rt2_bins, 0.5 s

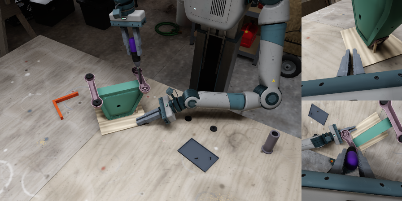R 512 -141 340, 0 17 -98, 17 -97 -17, 33. L 583 -80 22, 56 -69 -46, -78 -63 -1, 8. Base. Camera 1266 411 976, -61 -38 -70, -53 84 0

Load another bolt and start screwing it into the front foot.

0 128 125 127 133 130 127 209 128 128 128 128 128 128 237 128 128 128
